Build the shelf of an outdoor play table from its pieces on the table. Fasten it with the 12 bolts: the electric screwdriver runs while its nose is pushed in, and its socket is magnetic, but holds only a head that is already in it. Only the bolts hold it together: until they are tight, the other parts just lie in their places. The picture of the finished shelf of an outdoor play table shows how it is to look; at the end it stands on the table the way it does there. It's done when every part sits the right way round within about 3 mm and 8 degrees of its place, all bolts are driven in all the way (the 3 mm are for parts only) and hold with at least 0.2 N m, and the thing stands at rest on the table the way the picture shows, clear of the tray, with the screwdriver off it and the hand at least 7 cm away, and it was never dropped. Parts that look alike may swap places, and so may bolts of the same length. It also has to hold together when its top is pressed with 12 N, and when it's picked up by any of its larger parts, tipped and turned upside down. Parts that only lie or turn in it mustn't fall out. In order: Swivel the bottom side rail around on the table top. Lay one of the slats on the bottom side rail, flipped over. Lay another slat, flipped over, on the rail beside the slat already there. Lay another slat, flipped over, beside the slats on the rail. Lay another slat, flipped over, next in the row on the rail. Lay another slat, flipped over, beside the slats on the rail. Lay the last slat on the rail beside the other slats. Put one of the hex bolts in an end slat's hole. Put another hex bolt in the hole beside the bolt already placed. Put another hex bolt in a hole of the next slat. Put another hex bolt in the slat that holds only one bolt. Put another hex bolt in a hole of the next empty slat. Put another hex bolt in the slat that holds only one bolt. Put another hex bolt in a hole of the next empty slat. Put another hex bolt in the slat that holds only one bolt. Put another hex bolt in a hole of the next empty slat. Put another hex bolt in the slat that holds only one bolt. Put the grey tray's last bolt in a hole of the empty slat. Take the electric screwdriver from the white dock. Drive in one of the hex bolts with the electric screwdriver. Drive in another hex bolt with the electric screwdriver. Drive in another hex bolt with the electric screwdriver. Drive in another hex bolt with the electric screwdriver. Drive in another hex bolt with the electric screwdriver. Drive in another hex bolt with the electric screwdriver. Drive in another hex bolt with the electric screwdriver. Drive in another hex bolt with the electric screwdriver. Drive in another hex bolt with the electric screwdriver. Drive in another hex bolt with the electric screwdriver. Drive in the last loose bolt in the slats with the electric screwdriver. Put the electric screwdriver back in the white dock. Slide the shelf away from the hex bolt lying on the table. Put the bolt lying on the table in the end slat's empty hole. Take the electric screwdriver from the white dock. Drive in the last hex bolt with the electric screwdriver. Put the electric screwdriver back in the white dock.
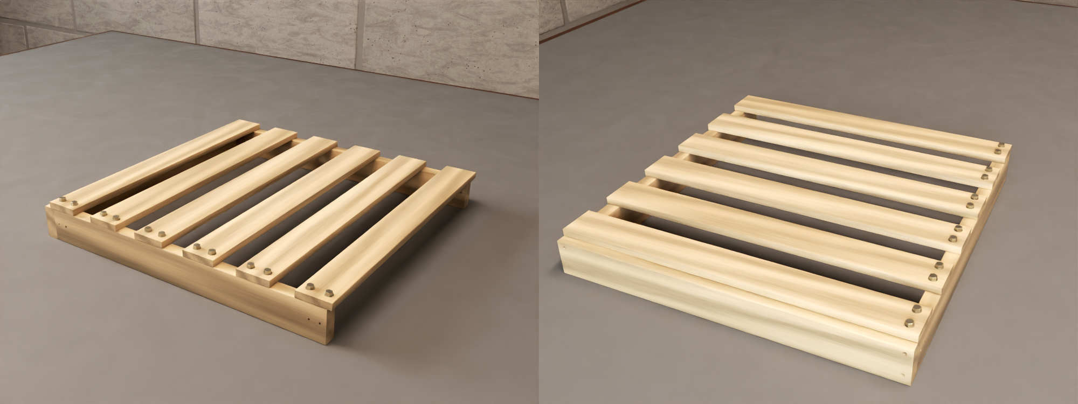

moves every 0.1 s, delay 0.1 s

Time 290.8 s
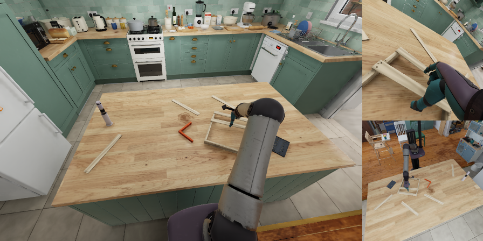C545 R591678428495600502531500595065t516493624i515602624m506543574r490541566l478539560e567573332

hold
hold
R500499498t499505501i500497501
R504499497t500517501i500489500
R511500495
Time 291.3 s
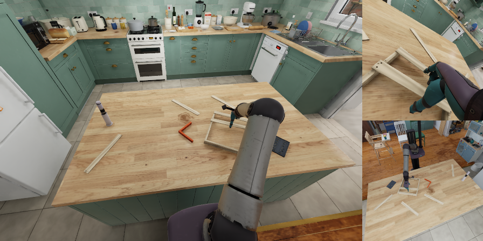C545 R591678428495600502531500595068t515489623i515601625m506543574r490541566l478539560e567573332

R523500491500500499500t500513500i500491499
R536501486499500499500t500513500i500490500
R547501482499500498500t500507500i500487500
R553502480499501498500t500506500i500495500
R553501481500501498500t500504500i500495500
